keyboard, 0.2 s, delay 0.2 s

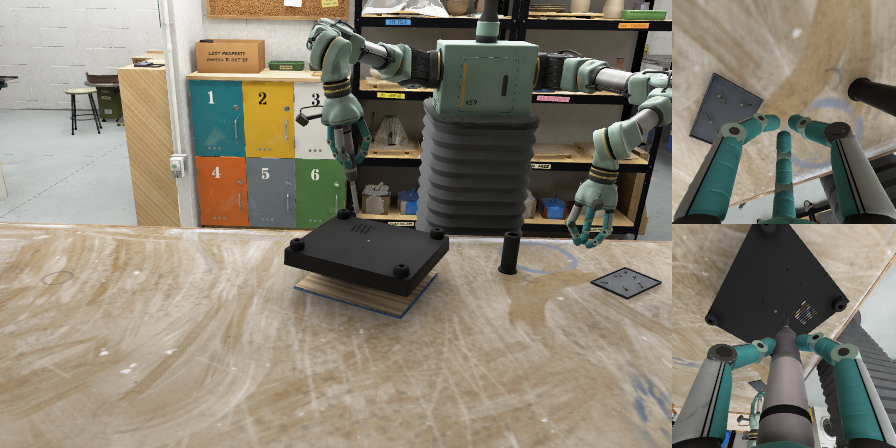R 36 342 1232, 19 98 4, 29 -9 95, 23, tips 0 -18 145, 20 11 146, -15 8 146. L 604 533 1227, -10 99 -3, -99 -10 -10, 12, tips 0 14 147, 12 -7 147, -12 -7 147. Base. Camera 641, 0 38 93, 100 -1 0

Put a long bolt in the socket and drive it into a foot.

R> a6 f11 j1 x1 L> d25 f17 s11 i1 q6 l1
